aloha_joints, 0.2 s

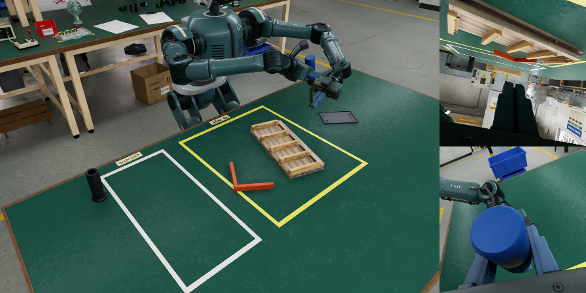R joints 97 30 -86 78 -39 46 -47, 566 29 1042, 13 92 -38, 98 -17 -8, 35. L joints 88 42 -98 78 -24 48 99, 560 73 891, 8 -90 -42, 100 9 0, 2. Torso joints 267. Base. Camera 1223 -915 1535, -63 49 -60, 62 78 -1
[1.535, 0.729, -1.719, 1.367, -0.417, 0.842, 1.730, 0.02, 1.694, 0.528, -1.508, 1.355, -0.674, 0.795, -0.816, 0.32, 0.267, 0.000, 0.000, 0.000]

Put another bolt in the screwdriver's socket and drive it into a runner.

[1.534, 0.730, -1.717, 1.368, -0.415, 0.842, 1.728, 0.00, 1.690, 0.527, -1.506, 1.348, -0.673, 0.799, -0.823, 0.01, 0.267, 0.000, 0.000, 0.000]
